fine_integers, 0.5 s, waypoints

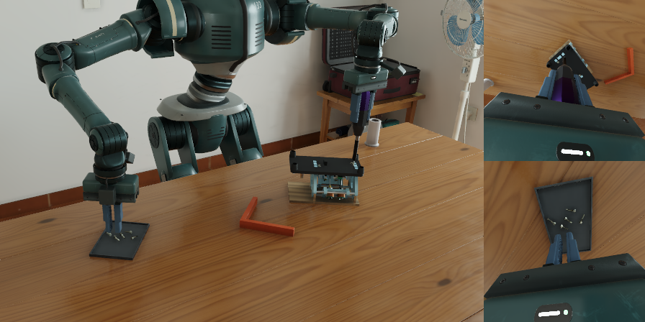R 407 -514 44, 0 0 -100, 59 81 0, 10. L 516 114 236, 0 0 -100, 1 -100 0, 32. Base. Camera 1435 -905 688, -74 53 -40, 57 82 4
40724,-51369,4449,-9675,-29848,-38,962,51613,11360,23562,31393,119,-78,3196,0,0,0

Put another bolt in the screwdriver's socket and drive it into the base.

40708,-51371,4458,-9675,-29852,-41,981,51638,11370,22839,31394,117,-71,15,-13,19,0
